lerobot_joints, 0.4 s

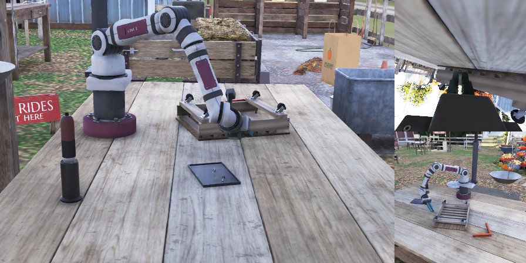R joints 42 68 82 37 87 -4, 435 -114 33, 40 79 -46, -92 38 -13, 6. Camera 271 -1607 475, 1 96 -28, 100 0 2
{"j1.pos": 42.1, "j2.pos": 68.1, "j3.pos": 82.2, "j4.pos": 36.9, "j5.pos": 86.9, "j6.pos": -4.0, "grip.pos": 8}

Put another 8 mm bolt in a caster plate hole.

{"j1.pos": 35.9, "j2.pos": 64.3, "j3.pos": 78.2, "j4.pos": 28.0, "j5.pos": 87.1, "j6.pos": -21.4, "grip.pos": 4}
